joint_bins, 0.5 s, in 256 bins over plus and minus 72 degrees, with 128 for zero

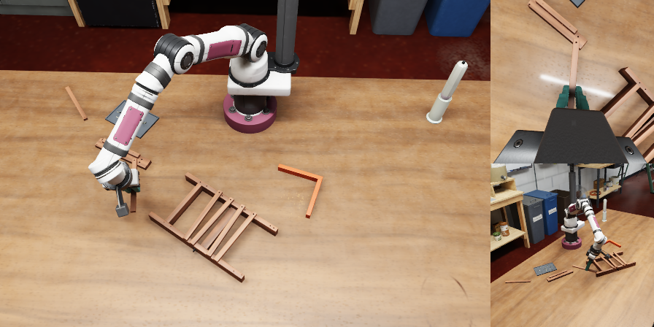R joints 34 53 70 -38 84 119, 345 -296 86, -32 -6 -94, -17 99 -1, 12. Camera 903 62 1084, -55 -5 -84, -6 100 -3

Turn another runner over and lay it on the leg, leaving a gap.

119 124 138 148 129 182 28
